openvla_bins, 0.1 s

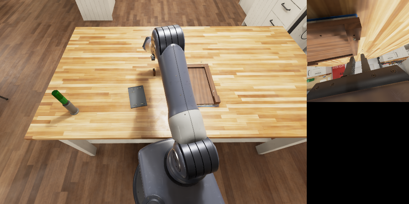R 157 -274 905, 78 16 60, -23 -82 53, 20. Base. Camera 1480, 0 -51 -86

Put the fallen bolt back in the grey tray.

145 124 132 128 124 129 42 128 128 128
